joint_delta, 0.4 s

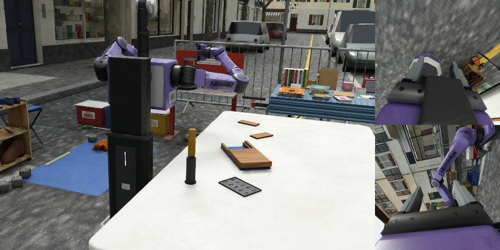R joints 70 60 129 104 139 63 13, 485 -100 1202, 0 100 -1, 0 -1 -100, 77. L joints 118 13 32 76 -24 -66 74, 589 155 849, 0 0 -100, 39 -92 0, 66. Torso joints 696. Base. Camera -1713 -798 1392, 92 28 -28, 30 -95 3

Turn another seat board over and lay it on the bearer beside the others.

R521534470454401633373495 L550580531574520520447504
